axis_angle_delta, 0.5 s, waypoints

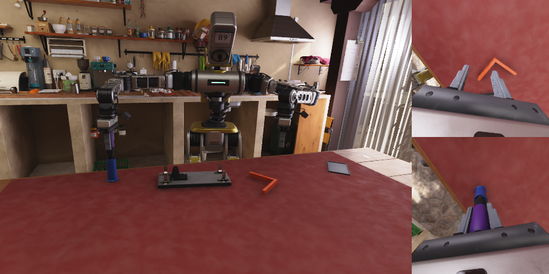R 469 -482 919, 1 0 -100, 100 -2 1, 30. L 439 260 932, 0 0 -100, 95 -31 0, 51. Base. Camera 1499 -140 1274, -96 6 -29, 5 100 3

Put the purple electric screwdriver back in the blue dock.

right position: -0.1 0.0 -1.1; rotation: 0.95 0.30 -0.06 0.2; gripper: 0.0
left position: 0.0 0.0 0.0; rotation: 0.51 -0.50 0.70 0.1
base: 0.0 0.0 0.0
